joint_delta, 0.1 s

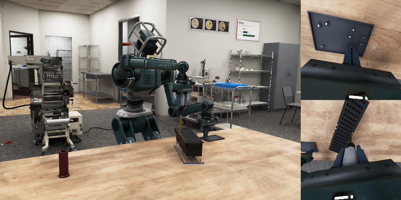R joints 109 34 -109 77 107 -86 41, 546 -205 272, 0 -1 -100, 0 -100 1, 35. L joints 23 -10 -2 86 -8 -110 165, 476 158 15, 0 0 -100, -31 -95 0, 2. Torso joints 400. Base. Camera 1454 -1353 502, -70 70 -14, 71 71 2

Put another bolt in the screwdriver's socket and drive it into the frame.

R501500500500500499500465 L499500500499500501500501
